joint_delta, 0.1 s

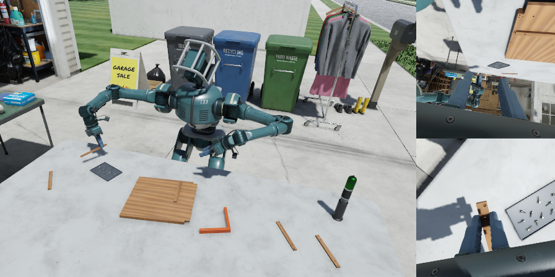R joints 110 85 -109 94 -73 88 -137, 395 -456 84, -1 26 -97, 56 80 21, 14. L joints 95 69 -92 113 -42 57 -64, 405 148 173, -1 -82 -57, 100 -5 5, 40. Torso joints 256. Base. Camera 1507 449 930, -83 -21 -51, -27 96 4

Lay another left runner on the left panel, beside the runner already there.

R507483487524597463593486 L375462552459678412337500 T504
